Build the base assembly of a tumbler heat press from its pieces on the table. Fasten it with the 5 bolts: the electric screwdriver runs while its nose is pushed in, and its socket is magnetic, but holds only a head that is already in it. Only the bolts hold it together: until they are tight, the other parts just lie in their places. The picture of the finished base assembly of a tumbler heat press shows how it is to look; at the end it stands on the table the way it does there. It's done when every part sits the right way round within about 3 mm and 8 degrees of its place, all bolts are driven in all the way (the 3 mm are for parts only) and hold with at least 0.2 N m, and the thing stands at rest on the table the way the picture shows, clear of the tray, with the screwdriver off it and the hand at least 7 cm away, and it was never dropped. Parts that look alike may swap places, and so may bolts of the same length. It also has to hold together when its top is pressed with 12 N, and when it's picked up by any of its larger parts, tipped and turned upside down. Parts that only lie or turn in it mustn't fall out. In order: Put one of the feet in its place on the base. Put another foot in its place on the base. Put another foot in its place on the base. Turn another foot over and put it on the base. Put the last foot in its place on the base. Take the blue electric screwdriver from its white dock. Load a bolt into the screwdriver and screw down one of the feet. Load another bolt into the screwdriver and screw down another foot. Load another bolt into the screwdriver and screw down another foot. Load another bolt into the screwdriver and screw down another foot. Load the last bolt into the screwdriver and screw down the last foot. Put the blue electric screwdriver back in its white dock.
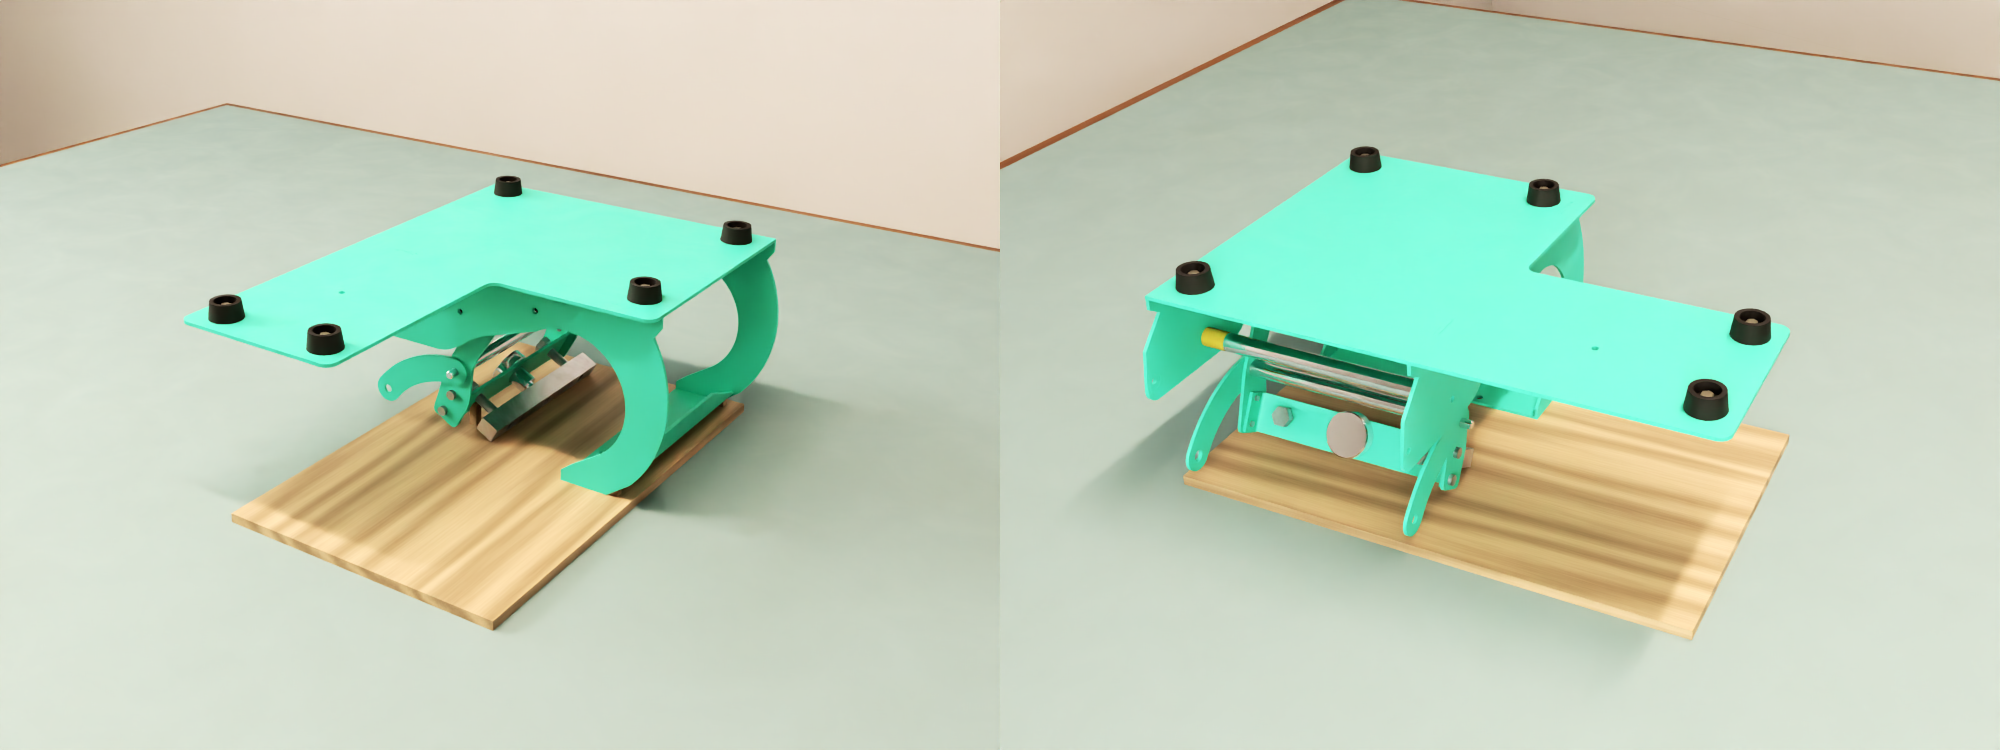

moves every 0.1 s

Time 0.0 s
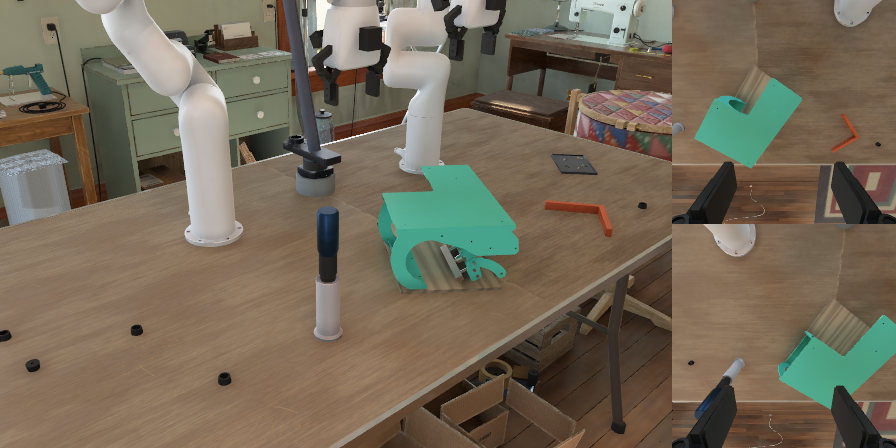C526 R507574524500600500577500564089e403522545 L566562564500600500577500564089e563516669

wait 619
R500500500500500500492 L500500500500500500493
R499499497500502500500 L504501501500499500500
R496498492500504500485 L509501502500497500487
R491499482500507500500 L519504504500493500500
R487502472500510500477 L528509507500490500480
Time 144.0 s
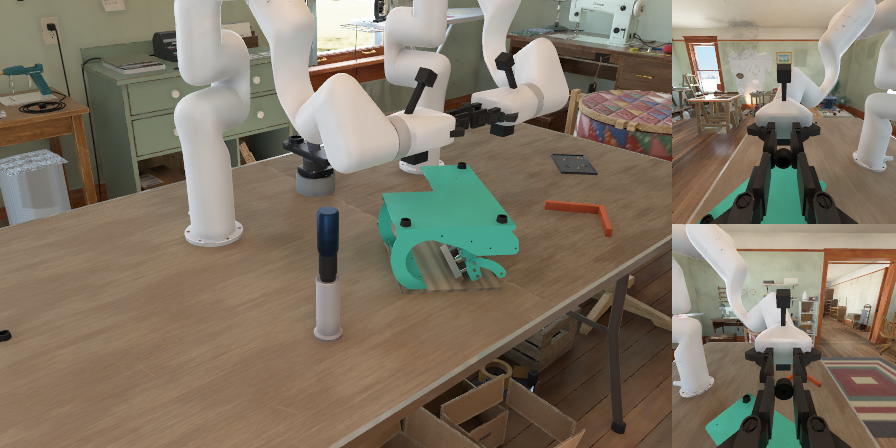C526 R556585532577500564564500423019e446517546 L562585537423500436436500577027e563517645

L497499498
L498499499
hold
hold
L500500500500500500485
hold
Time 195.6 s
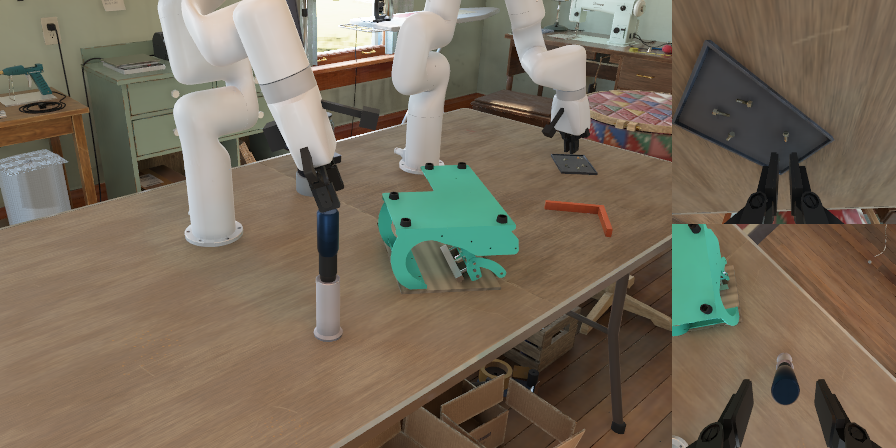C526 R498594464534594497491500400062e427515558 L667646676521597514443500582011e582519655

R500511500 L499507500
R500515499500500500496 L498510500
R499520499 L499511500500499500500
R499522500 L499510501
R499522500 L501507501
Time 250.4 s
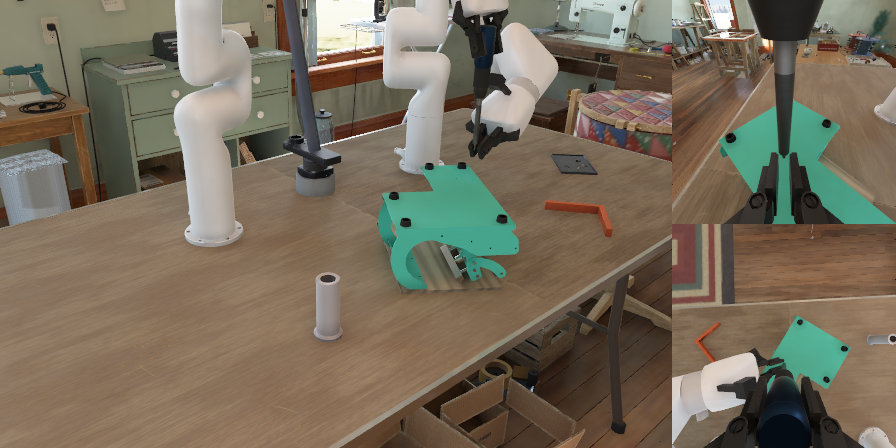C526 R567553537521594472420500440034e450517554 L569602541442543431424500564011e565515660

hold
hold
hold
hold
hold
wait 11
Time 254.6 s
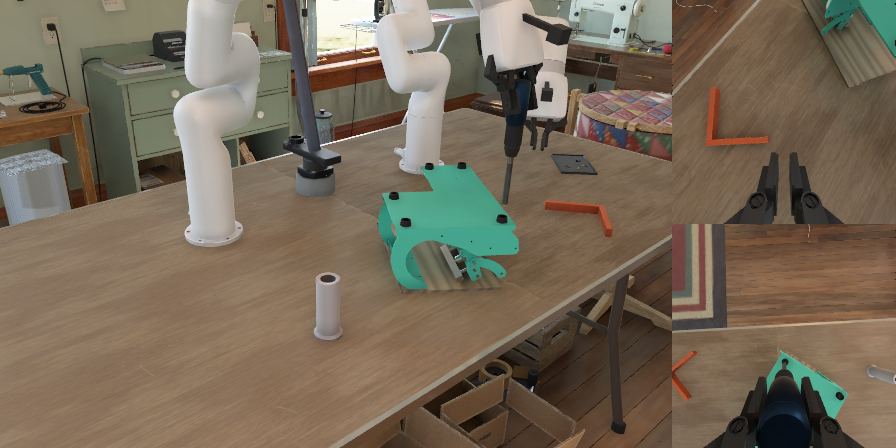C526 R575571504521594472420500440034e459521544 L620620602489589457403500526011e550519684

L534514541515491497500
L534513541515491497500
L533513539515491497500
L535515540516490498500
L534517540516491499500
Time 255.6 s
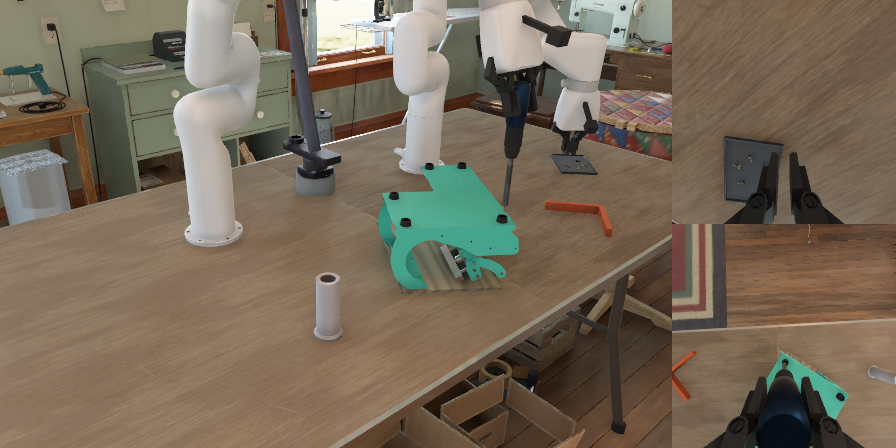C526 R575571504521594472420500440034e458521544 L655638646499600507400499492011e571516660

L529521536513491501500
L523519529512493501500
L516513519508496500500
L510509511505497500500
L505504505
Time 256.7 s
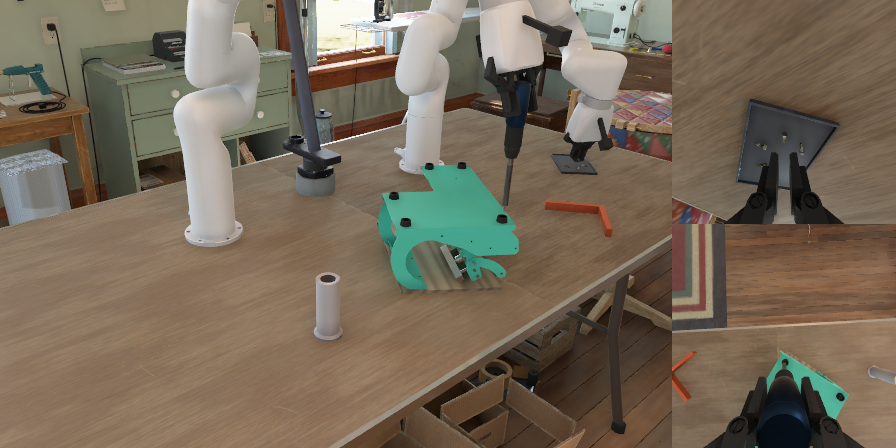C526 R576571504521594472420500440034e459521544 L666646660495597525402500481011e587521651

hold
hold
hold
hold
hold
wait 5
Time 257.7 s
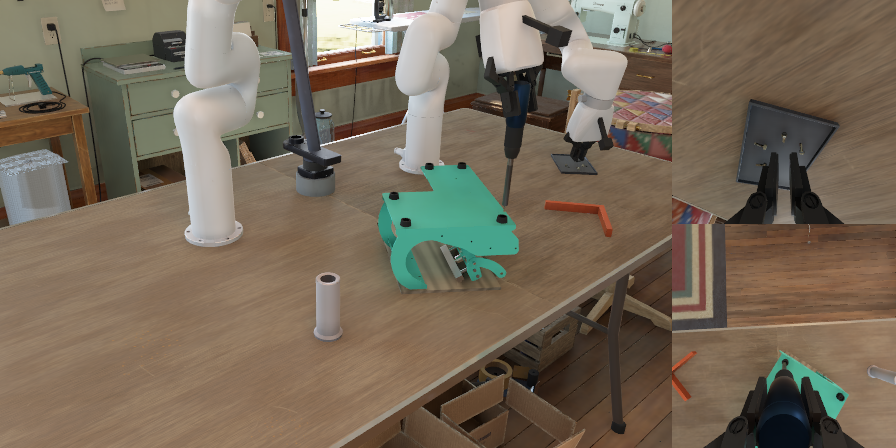C526 R575571504521594472420500440034e458521544 L666646659495597525402500481011e587521651

hold
hold
hold
hold
hold
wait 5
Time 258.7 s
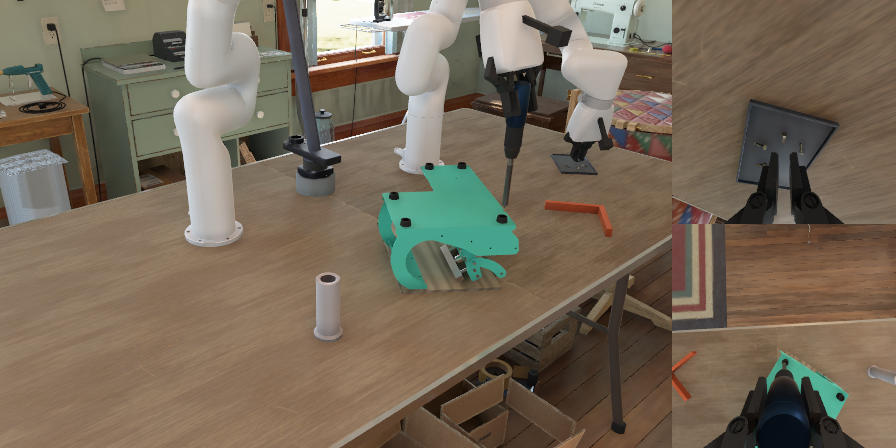C526 R575571504521594472420500440034e458521544 L666646659495597525402500481011e587521651

hold
hold
hold
hold
hold
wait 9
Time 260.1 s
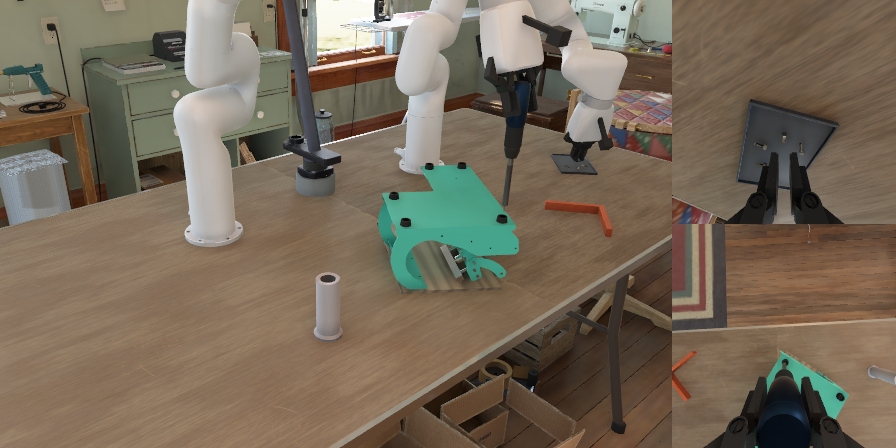C526 R575571504521594472420500440034e458521544 L666646659495597525402500481011e587521651

hold
hold
hold
hold
hold
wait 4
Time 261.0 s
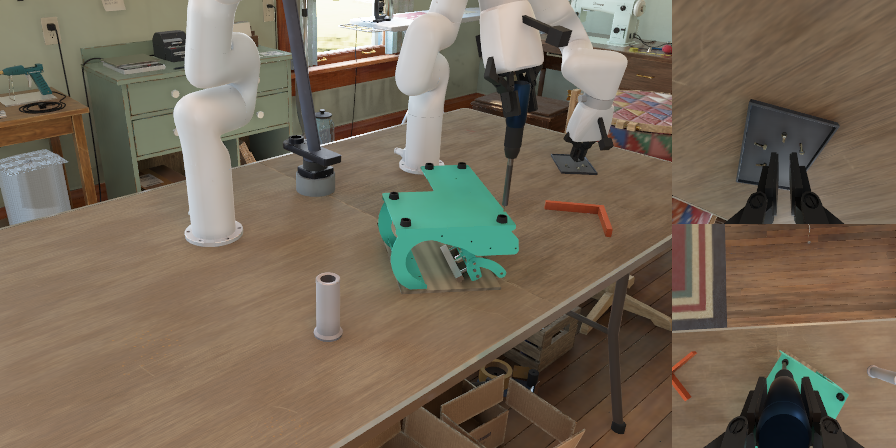C526 R575571504521594472420500440034e458521544 L666646659495597525402500481011e587521651

hold
hold
hold
hold
hold
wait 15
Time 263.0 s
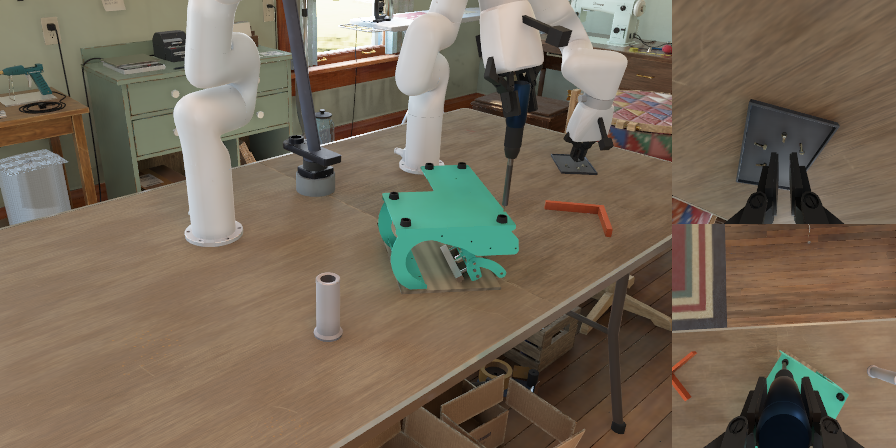C526 R575571504521594472420500440034e458521544 L666646659495597525402500481011e587521651

hold
hold
hold
hold
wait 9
R499501500
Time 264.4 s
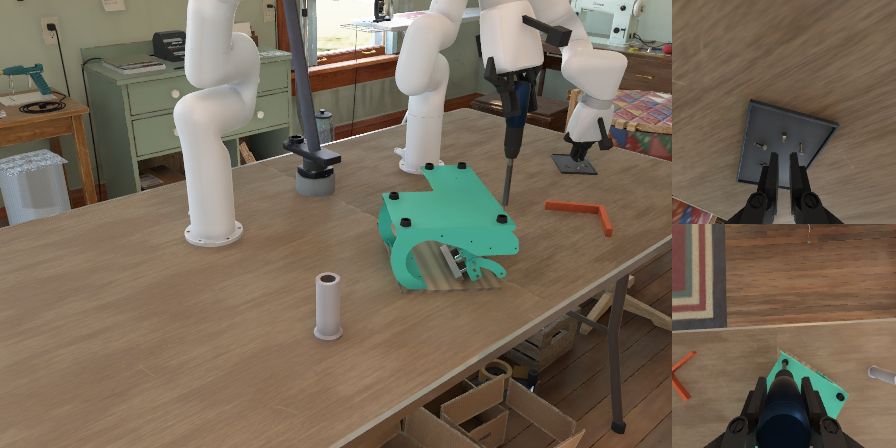C526 R575571504521594472420500440034e458521544 L666646659495597525402500481011e587521651

R499502499
R499503499
R499504499
R499505500
R499504500
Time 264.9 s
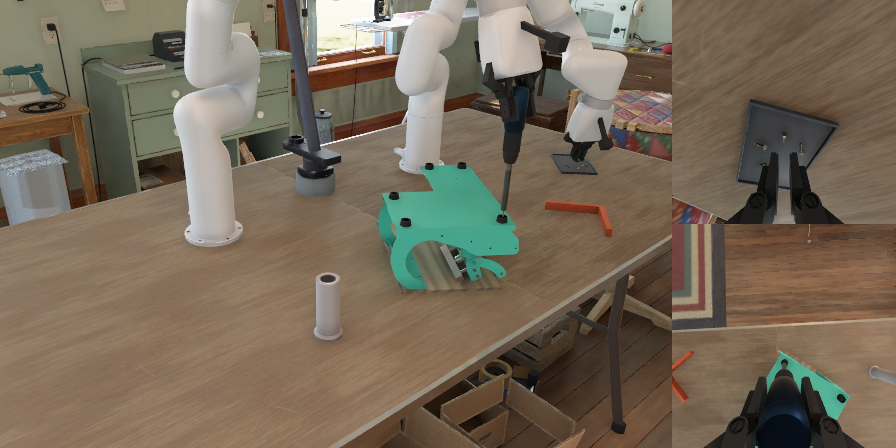C526 R575574504521594472420500440034e458521544 L666646659495597525402500481011e587521651

R500502500
R500502499
R500503500
R500503500
R500503500
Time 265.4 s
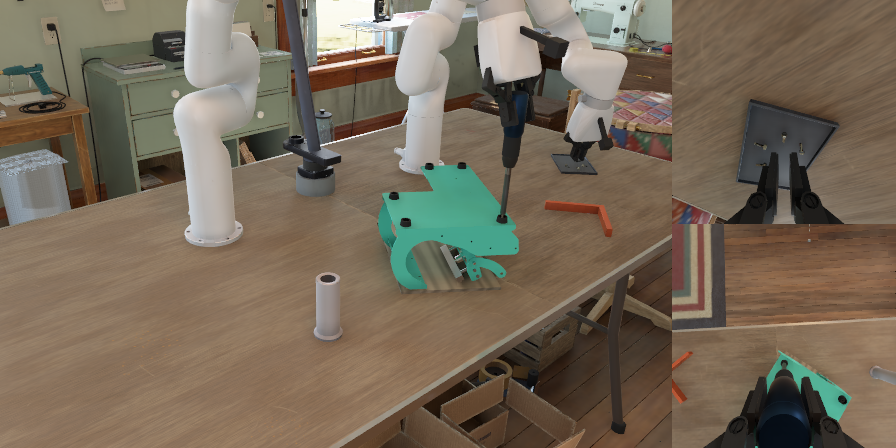C526 R575575503521594472420500440034e458521544 L666646659495597525402500481011e587521651

R501502500
R500501500
hold
R499500501
hold
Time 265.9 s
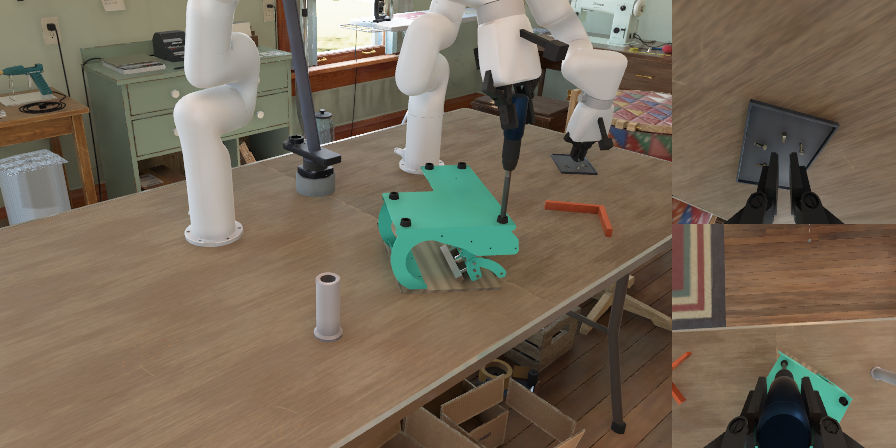C526 R575576503521594472420500440034e458521544 L666646659495597525402500481011e587521651

hold
R500500500
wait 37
R501500501
hold
hold
hold
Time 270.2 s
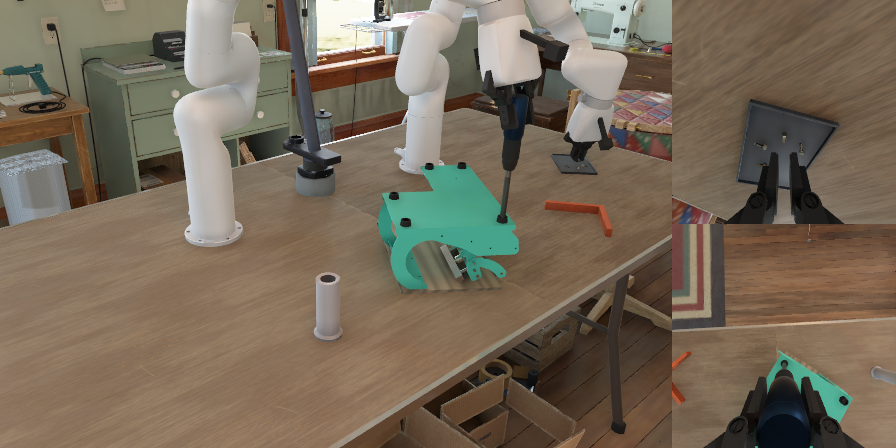C526 R575576504520594472420500440034e458521544 L666646659495597525402500481011e587521651

R500500500
hold
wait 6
R500500499
hold
hold
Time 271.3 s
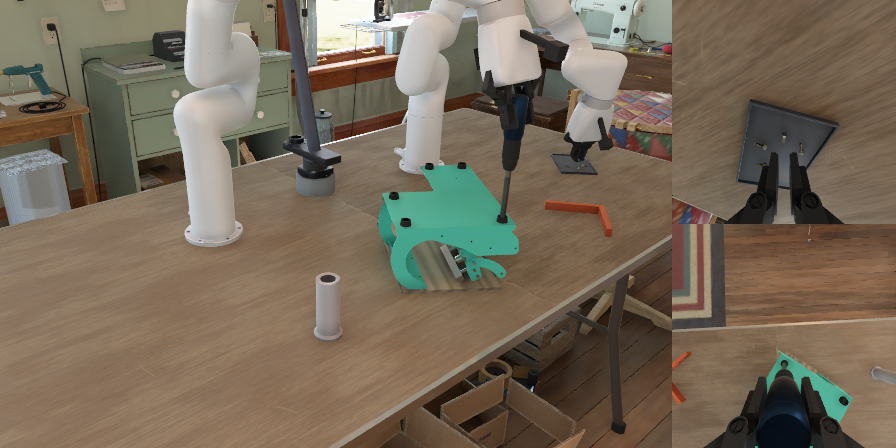C526 R575576504521594472420500440034e458521544 L666646659495597525402500481011e587521651

hold
R500500500500500500500
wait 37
R500501500
R500504500
R500506500
R500508500
R499508500
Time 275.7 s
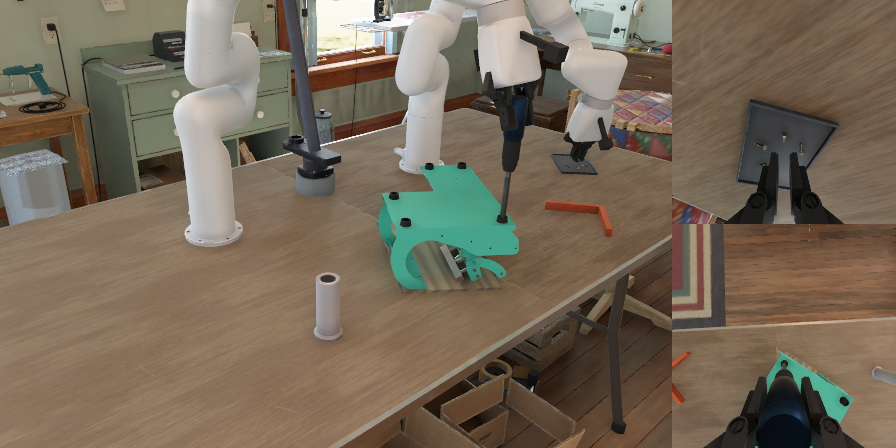C526 R575577504521594472420500440034e458521544 L666646659495597525402500481011e587521651

R499509500
hold
R500508500
R500508500
hold
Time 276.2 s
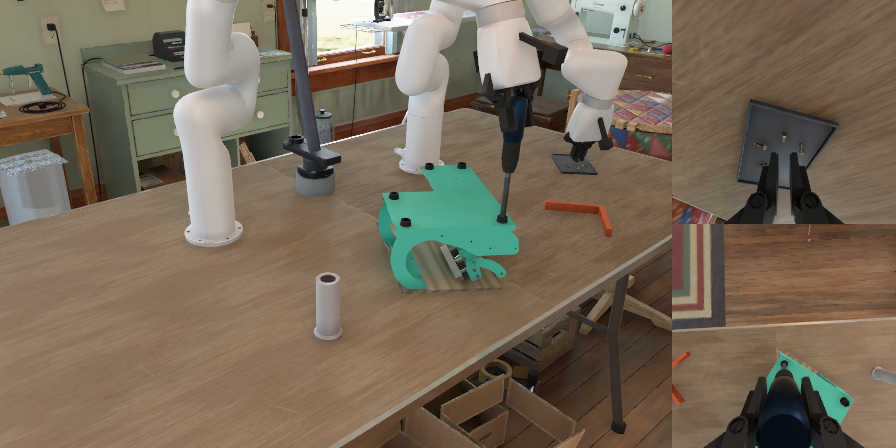C526 R575578504521594472420500440034e458521544 L666646659495597525402500481011e587521651

R500508500
hold
hold
R500508500
hold
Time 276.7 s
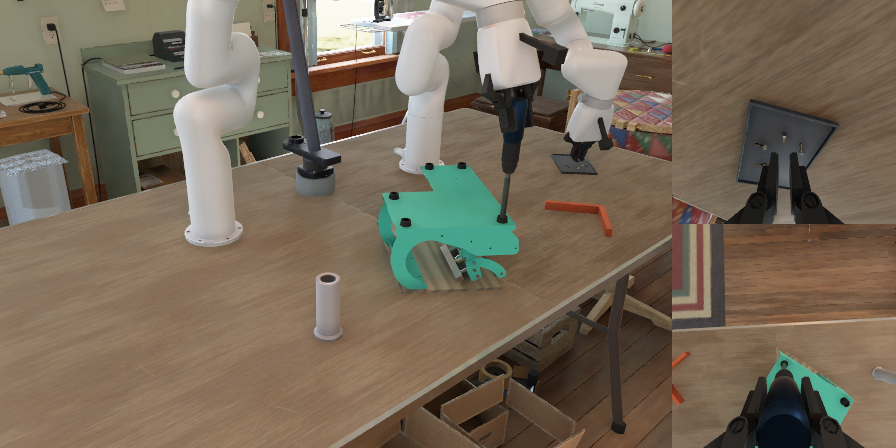C526 R575578504521594472420500440034e458521544 L666646659495597525402500481011e587521651

hold
R500508500
hold
R500509500
hold
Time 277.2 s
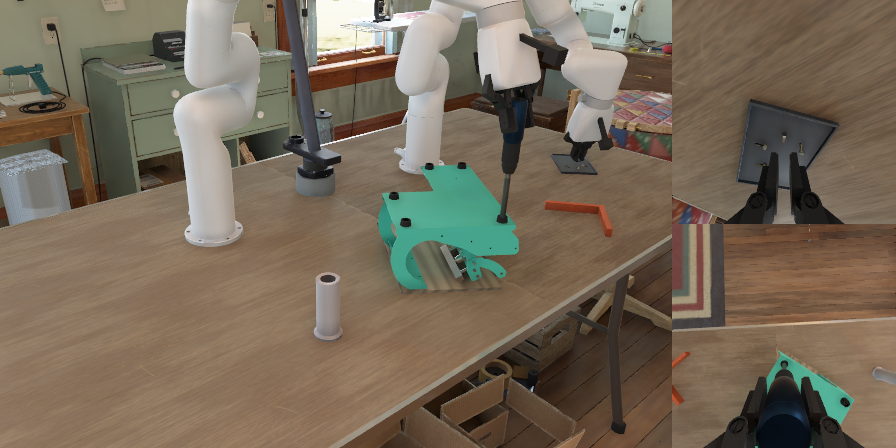C526 R575578504521594472420500440034e458521544 L666646659495597525402500481011e587521651

hold
hold
hold
hold
hold
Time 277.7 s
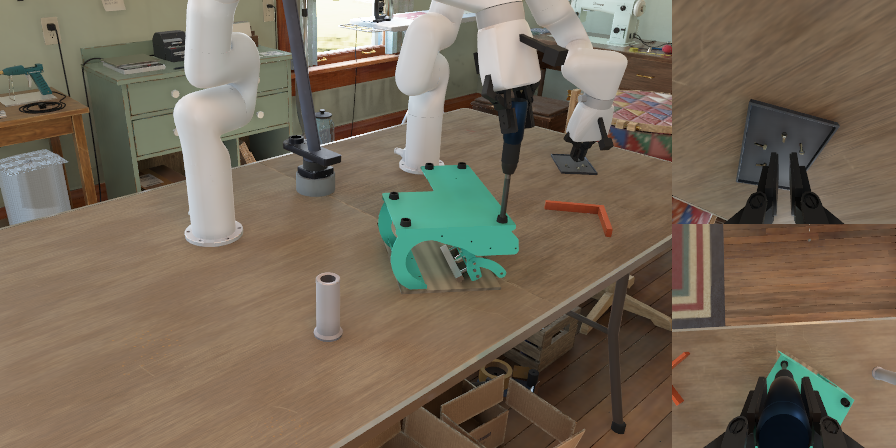C526 R575578504521594472420500440034e458521544 L666646659495597525402500481011e587521651

hold
hold
hold
R499508500
hold
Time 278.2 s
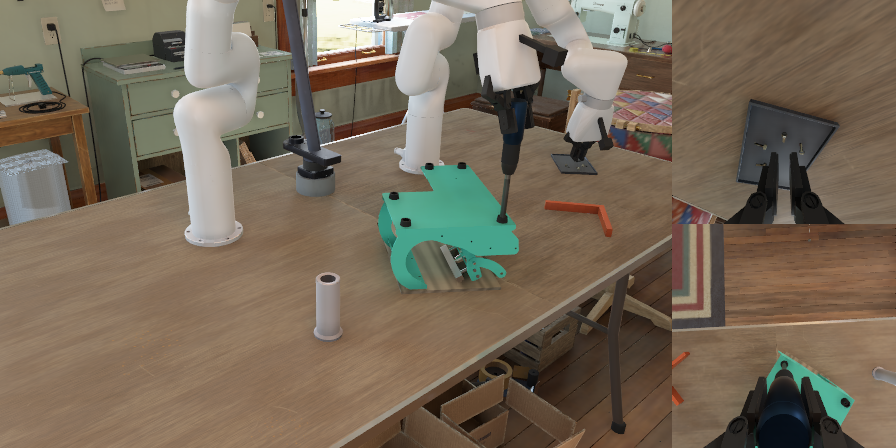C526 R575578504521594472420500440034e458521544 L666646659495597525402500481011e587521651

R500508500
hold
R500508500
hold
hold
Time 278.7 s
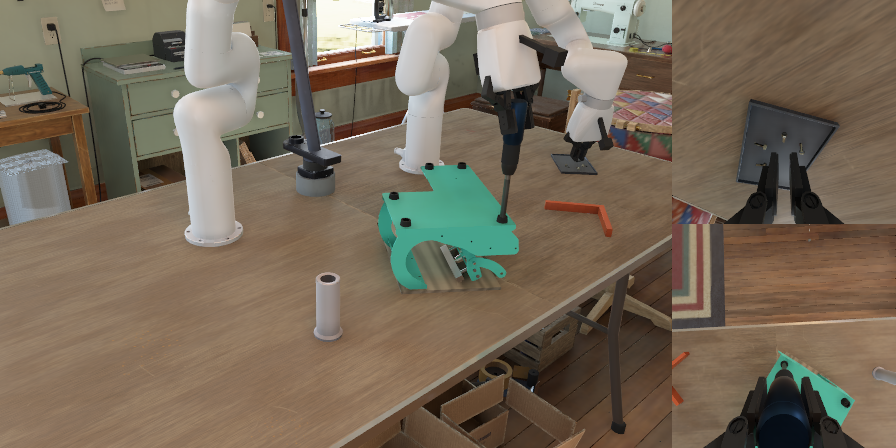C526 R575579504521594472420500440034e458521544 L666646659495597525402500481011e587521651

R500508500
hold
R500508500
hold
R499509500
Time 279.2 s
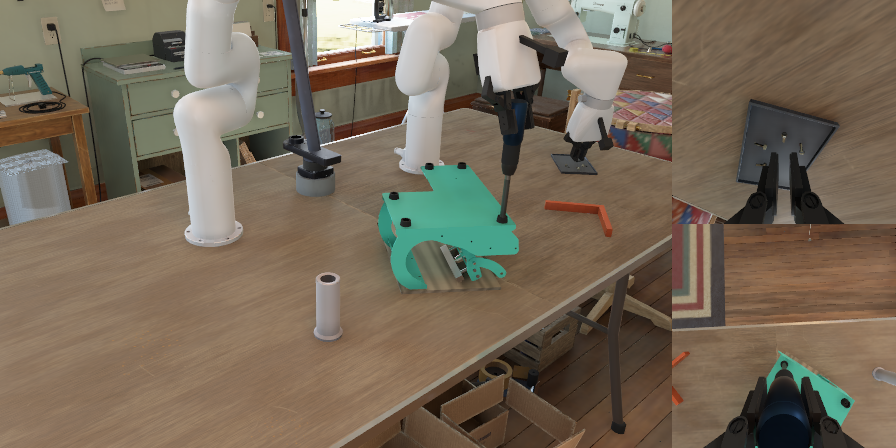C526 R575579504521594472420500440034e458521544 L666646659495597525402500481011e587521651

hold
hold
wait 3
Re502500505
hold
hold
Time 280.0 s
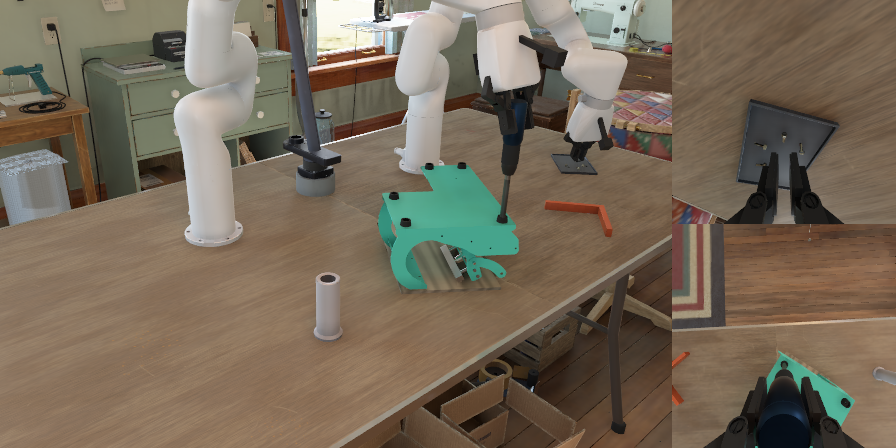C526 R575579504521594472420500440034e458521545 L666646659495597525402500481011e587521651

hold
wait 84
R500508500 L500501500
R500507500 L500503500500501500500
R500505500 L500505501500502500500
R500500500 L501508501500503500500
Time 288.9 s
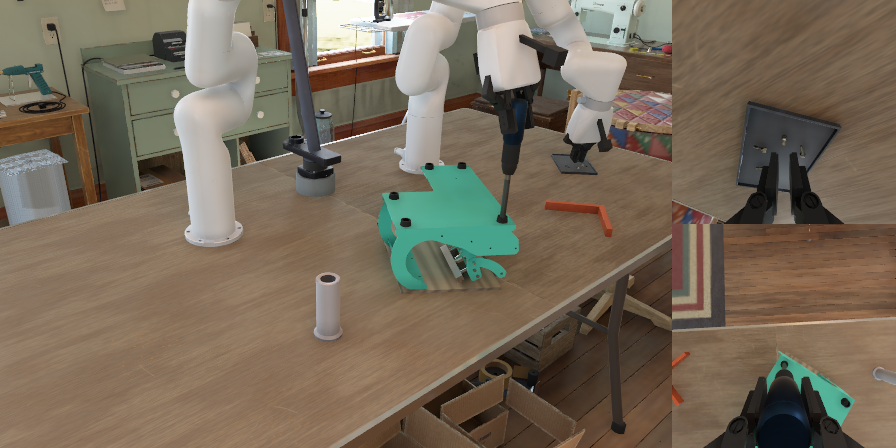C526 R575578504521594472420500440034e458521545 L666648660496597525402500483011e588522650

R500494500 L501510501500503500500
R500486499 L499510500500502500500
R499476499 L499508501500502500500
R499467499 L499505500
R500474501 L500502500500500500489
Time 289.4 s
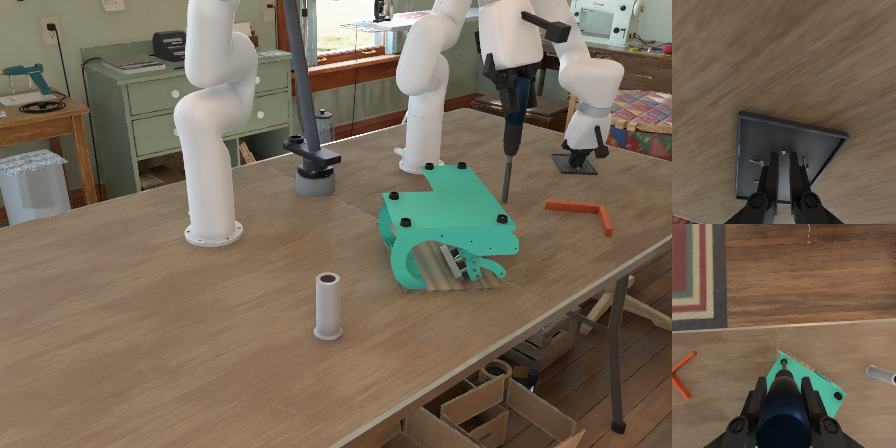C526 R575568503521594473420500440034e458521545 L666652660496597525401500486011e590523649

R500484501
R500488501
R501492500 L500501500
hold
R500500500
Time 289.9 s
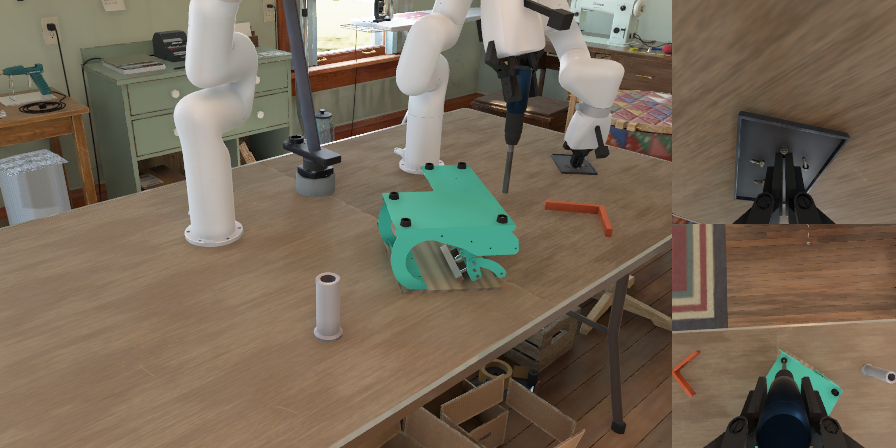C526 R575565504520594473420500440034e459521545 L666652660496597525401500486002e590523649

hold
hold
hold
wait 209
R500498501
R499494503500498500500 L500497500
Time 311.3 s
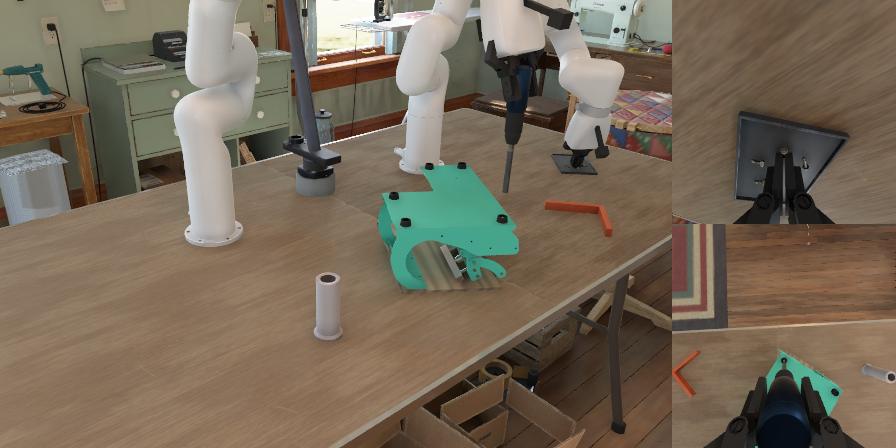C526 R575565504520594473420500440034e459521545 L666652660496597525401500486002e590523649

R499490506500496500500 L499493499499501500500
R498484511500493500500 L496486493497502499500
R496481517500490500500 L490482487495503499500
R494478525500486500500 L484478477492505499500
R493479529500485500500 L478478472489506500500
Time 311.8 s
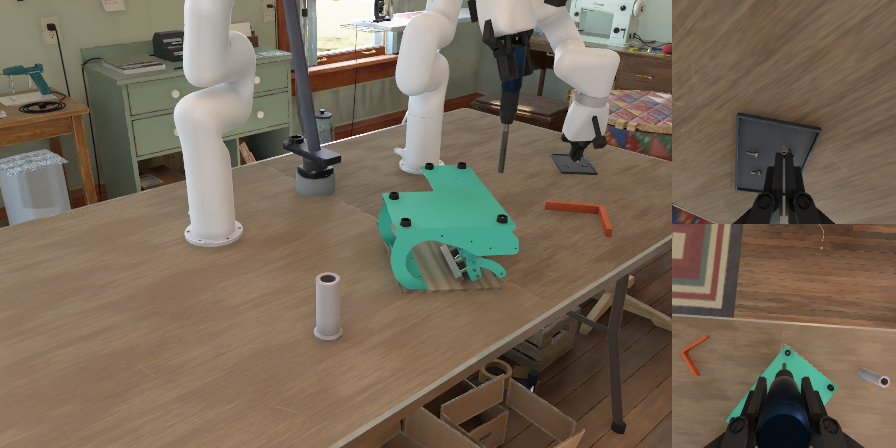C526 R573556511525594476430500428034e455519548 L662644654498598518400500491002e581519654

R493484532500484500500 L473478465487508500500
R493487535500484500500 L469481461487508500500
R493492537500484500500 L468483459487508501500
R493496537501485500500 L467483458486508501500
R494500534501486500500 L467485458485508502500
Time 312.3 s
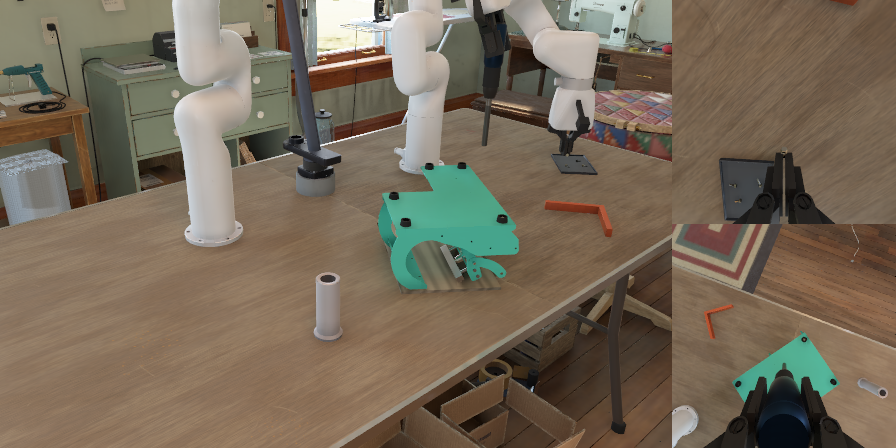C526 R569551530531594484454500411034e447517553 L646634633500600494400500505002e562515665

R495504528500488501500 L467488459486509502500
R496506518500491500500 L467489458485509502500
R498504510500495500500 L467490458486508503500
R498503504500498500500 L466490458486508504500
L467489459486508503500
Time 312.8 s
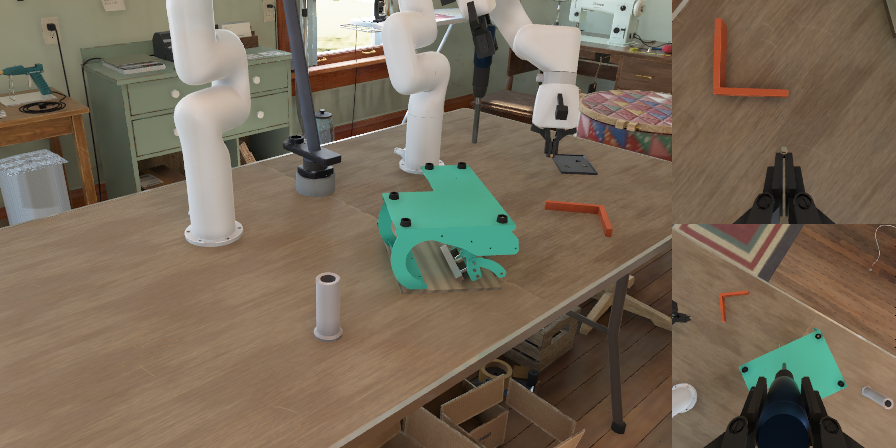C526 R567553539532594489467500406034e443516556 L629628611493595470402500521002e554516674

L468488460486508504500
L467486458485509504500
L467488460486508505500
L465489460486508505500
L464488460486508506500
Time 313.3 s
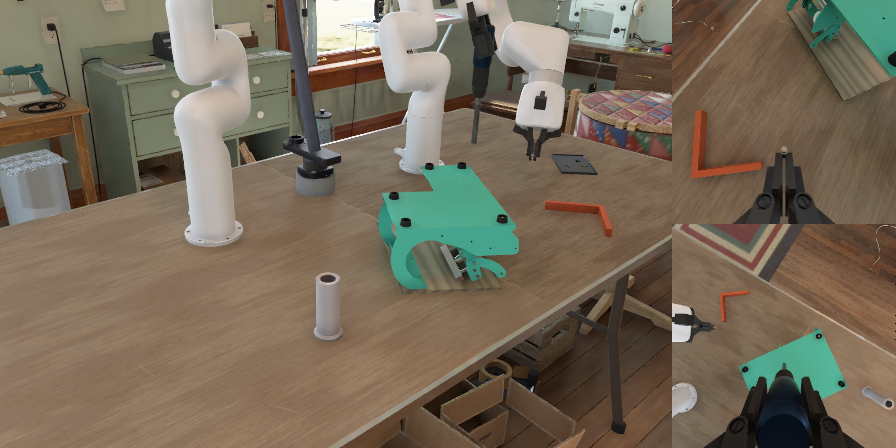C526 R567553539532594489467500406034e443516556 L611622589481584450407500536002e554518680

L465487461487508506500
L466487462487508506500
L466488462487508507500
L468489460488508507500
L469489458488509507500
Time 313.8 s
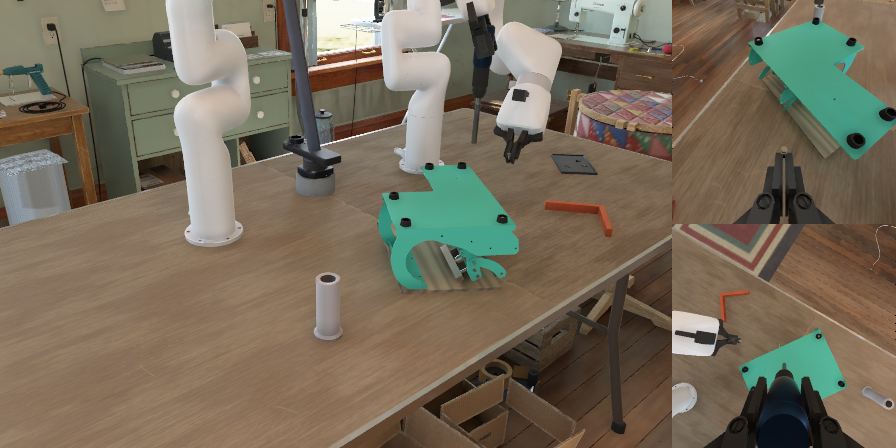C526 R567553539532594489467500406034e443516556 L592615568463568436413499550002e561517676

L468489458487508508500
L467490459488508508500
L468491462489507508500
L471492465491506507500
R500499500500499500500 L477496473493505505500
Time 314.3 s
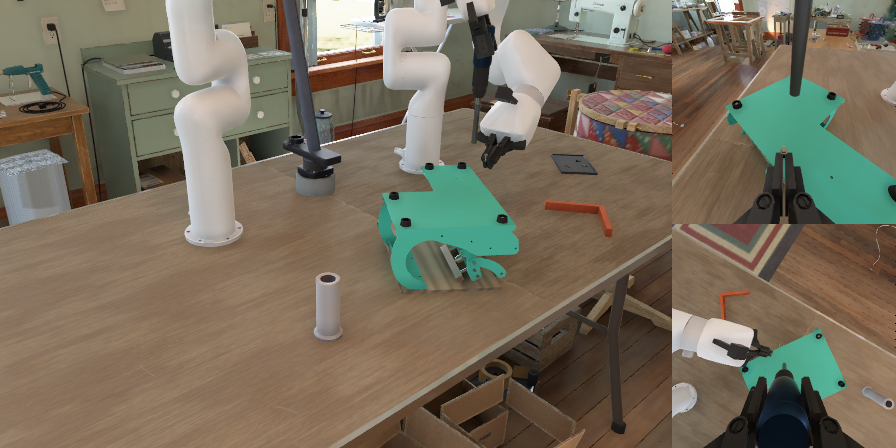C526 R567553539532594489467500406034e443516556 L575610547446548431421499562002e565515659

L482497480495504504500
L490499489
L496500495499500501500
L500500498499500500500
hold
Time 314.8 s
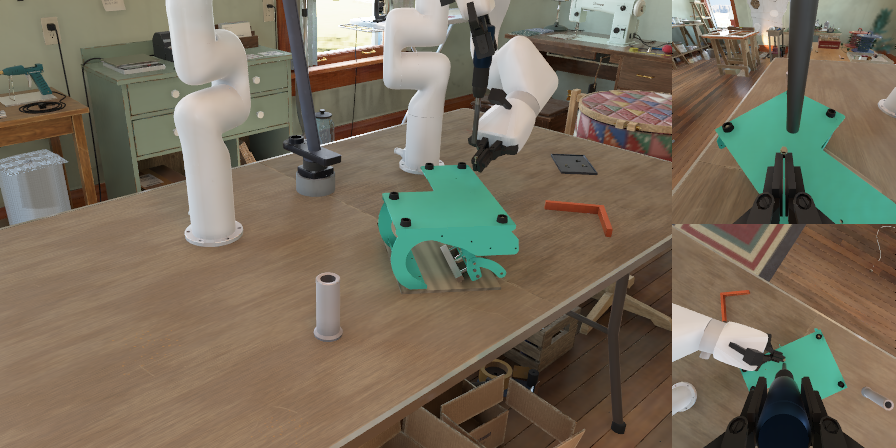C526 R567553539532594489468500405034e443516556 L570609541442543431424500565002e565516653

hold
hold
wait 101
L500499500
L499497501
L498494501
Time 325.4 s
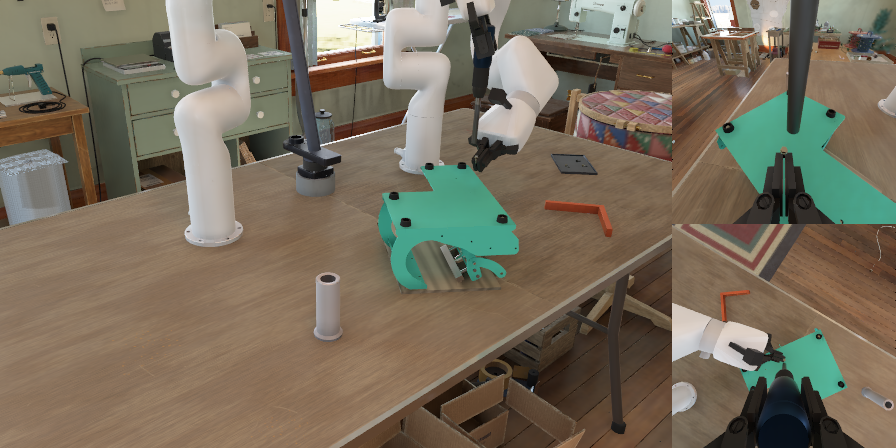C526 R567553539532594489468500405034e443516556 L570609541442542431424500564002e565516654

L497491501
L496488501
L496489501
L497491501
L499493501
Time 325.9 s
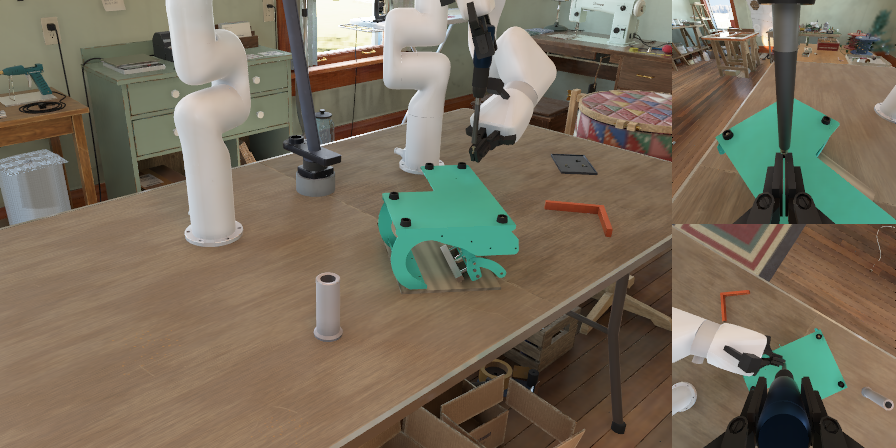C526 R567553539532594489468500405034e443516556 L569604542442543431424500564002e564515659

L500495500
L500497500
L500498500
R500499500500496500500
R500500500500491500500 L501499500
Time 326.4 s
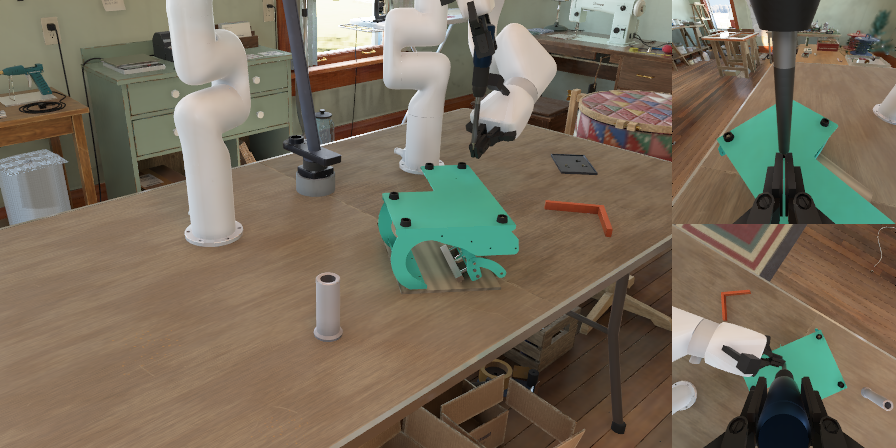C526 R567553539533594490470500405034e443516556 L568602542442543431424500565002e564515660

R500500500500487500500
R500499501500484500500
R500500501500482500500
R500499501500482500500
R500499501500485500500
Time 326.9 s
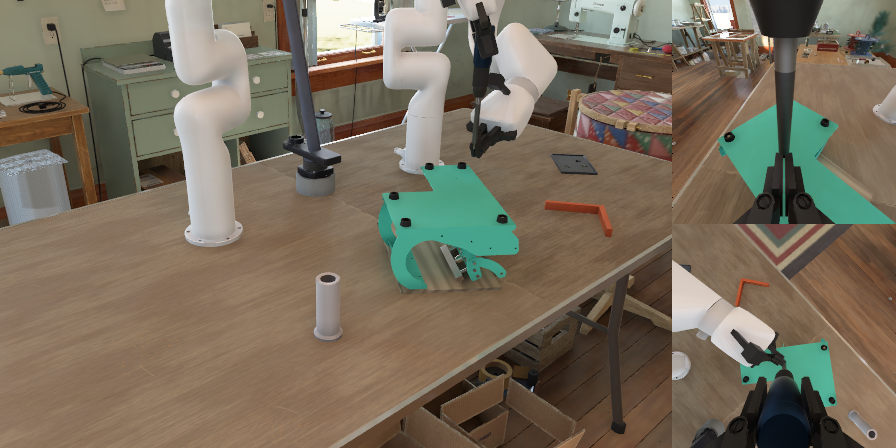C526 R567553539535594499499500400034e442516556 L569602542442543431424500565002e564515660

R500499500501490500500
hold
hold
hold
hold
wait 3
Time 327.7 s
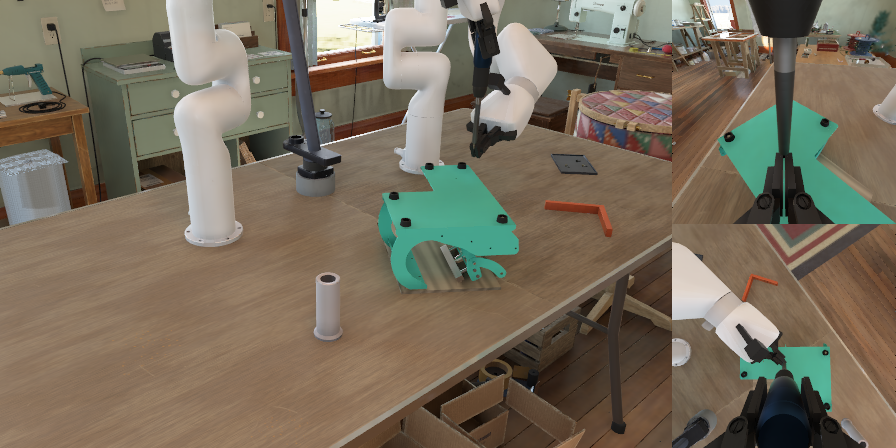C526 R567553539534594503508500400034e443516555 L569602542442543431424500565001e564515660

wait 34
L500500500500500500514
L500500500500500500505
hold
hold
hold
hold
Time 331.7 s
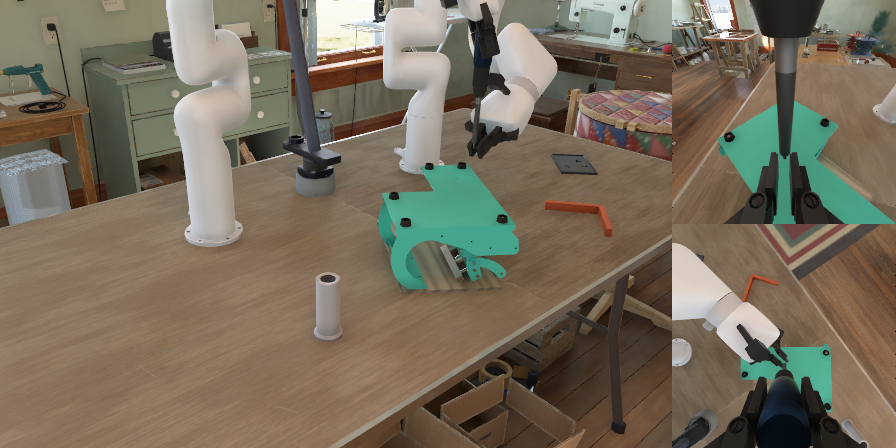C526 R567553539534594503508501400034e443516555 L569602542442543431424500565011e564515660

hold
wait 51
L502500502
L505500506
L509501511502500499500
R499499501 L513502517504501497500
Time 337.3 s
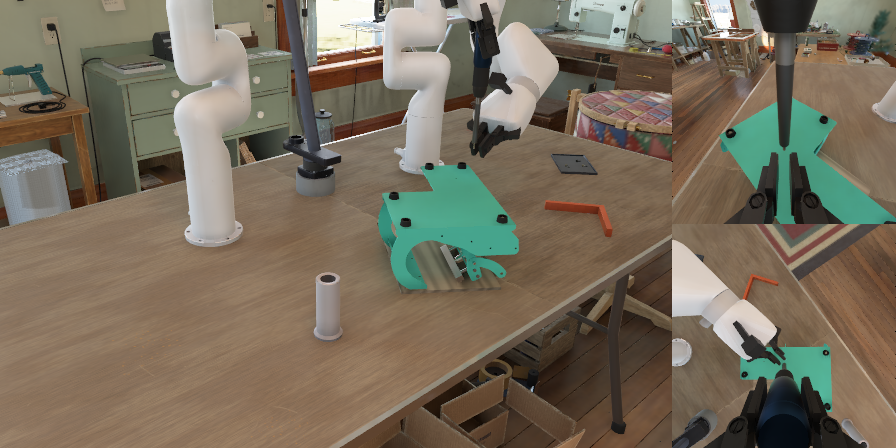C526 R567553539534594503508501400034e443516555 L571602545442544431424500565011e564515662

R499496505 L519503522506502494500
R500494511 L524504527509502492500
R502495520499499500500 L526506529511503490500
R502500528 L528509531513504488500
R502507536 L530511533514504487500
